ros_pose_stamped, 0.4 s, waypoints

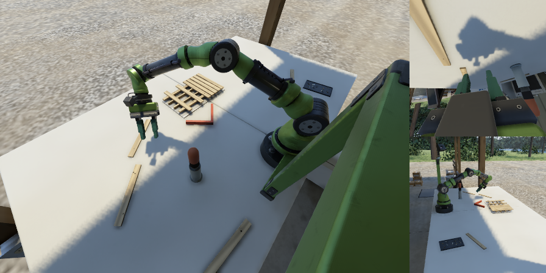R 418 335 841, -48 41 -78, -65 -76 0, 39. Camera 29 445 1297, 40 -44 -80, -74 -67 0
pose: {position: {x: 0.4177, y: 0.3350, z: 0.8413}, orientation: {x: -0.885, y: 0.325, z: 0.314, w: 0.114}}
gripper: {position: 0.0386}

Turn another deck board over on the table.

pose: {position: {x: 0.3942, y: 0.4416, z: 0.8198}, orientation: {x: -0.821, y: 0.388, z: 0.378, w: 0.181}}
